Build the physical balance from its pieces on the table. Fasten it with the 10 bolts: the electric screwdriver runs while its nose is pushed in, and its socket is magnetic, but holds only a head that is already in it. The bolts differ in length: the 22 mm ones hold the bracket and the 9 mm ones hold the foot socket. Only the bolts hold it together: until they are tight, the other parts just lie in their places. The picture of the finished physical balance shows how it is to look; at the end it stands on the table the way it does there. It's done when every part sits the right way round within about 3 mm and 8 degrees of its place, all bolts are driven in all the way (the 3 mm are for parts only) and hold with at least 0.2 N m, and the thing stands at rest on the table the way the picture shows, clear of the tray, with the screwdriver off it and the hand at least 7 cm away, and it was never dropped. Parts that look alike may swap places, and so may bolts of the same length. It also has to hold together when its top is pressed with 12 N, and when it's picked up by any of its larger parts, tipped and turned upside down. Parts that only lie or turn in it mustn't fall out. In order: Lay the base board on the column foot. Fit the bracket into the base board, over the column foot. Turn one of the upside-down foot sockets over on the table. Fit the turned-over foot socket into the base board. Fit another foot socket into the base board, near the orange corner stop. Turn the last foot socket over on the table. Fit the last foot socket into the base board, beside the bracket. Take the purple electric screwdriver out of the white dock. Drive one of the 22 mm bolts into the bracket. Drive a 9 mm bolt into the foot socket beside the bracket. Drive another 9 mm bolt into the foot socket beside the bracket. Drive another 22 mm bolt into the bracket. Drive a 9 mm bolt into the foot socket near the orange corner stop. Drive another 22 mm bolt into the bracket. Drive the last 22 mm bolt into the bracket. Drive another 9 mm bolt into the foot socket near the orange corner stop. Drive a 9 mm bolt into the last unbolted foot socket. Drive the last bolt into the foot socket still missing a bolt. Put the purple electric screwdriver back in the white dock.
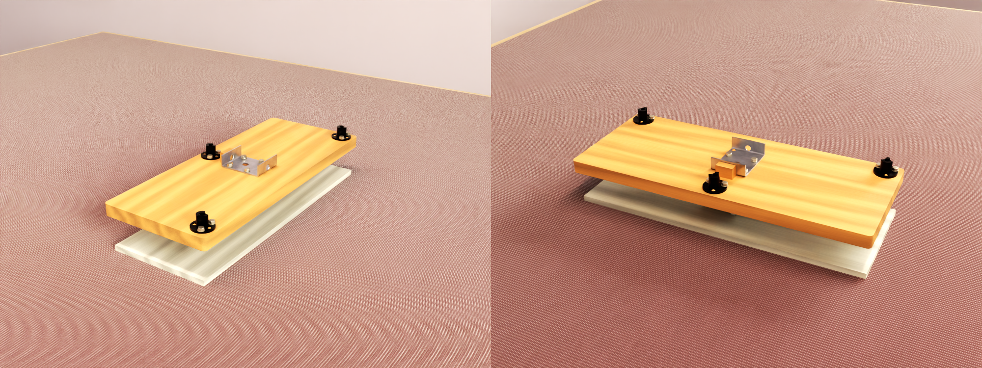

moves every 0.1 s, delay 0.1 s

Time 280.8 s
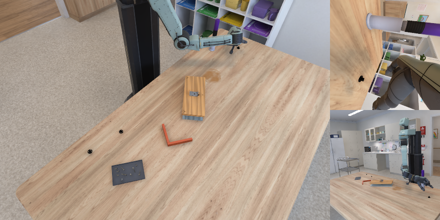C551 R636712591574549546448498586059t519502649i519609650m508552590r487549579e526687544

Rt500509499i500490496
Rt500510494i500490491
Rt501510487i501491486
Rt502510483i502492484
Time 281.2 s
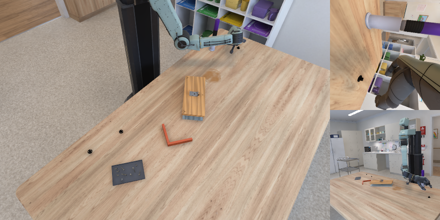C551 R636712592574548546448498585038t520516643i520594641m508552590r487549579e527687544

Ri503492489
R503500500501503502500t501506492i502491495
R509500500502509507500t501508496i501490499
R513499500502514510500t500510498i500495500
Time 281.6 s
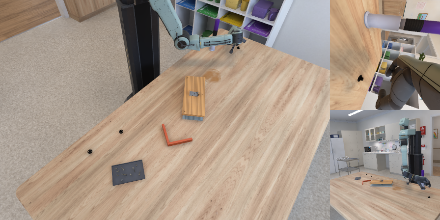C551 R638712591575551542454494589023t522525629i523583630m508552590r487549579e527687545

R514499500502515510500t500508499i500496500
R513499500503515510500t500501501i500498500
R513498500503515510500t501498499i501493498m500500498r500500499
R513498500503515510500t501505497i502489495m500499496r500500496
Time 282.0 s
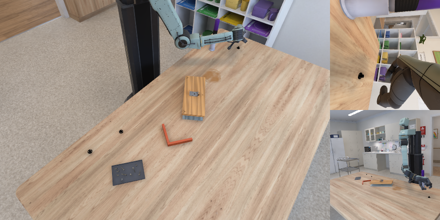C551 R644712591573563527477485596016t522530629i523578630m508552589r487549579e528687546

R514499501503515510500t501512495i502487494
R514499501503515510500t501510497i501493497m500500496r500500496
R513498500503515510500t499498503i498510505m500500503r500500504
R513498499502514511500m500500503
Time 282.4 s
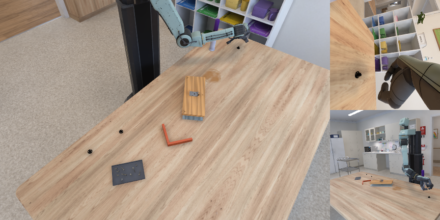C551 R650712590566573514502479598002t523540626i525569627m508552585r487549576e530685549

R513498499502514511500t499494503i498510504r500500504
R514498499503515510500m500501502
R513499499503515510500
R514499499502515510500
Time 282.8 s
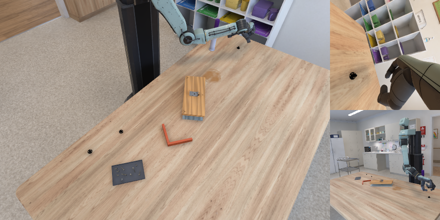C551 R656712590555584504527478594013t522534629i523579631m508552589r487549580e536682551

R515502499502515510500
R515505499503515510500
R515509499503515510500
R515512498502514510500
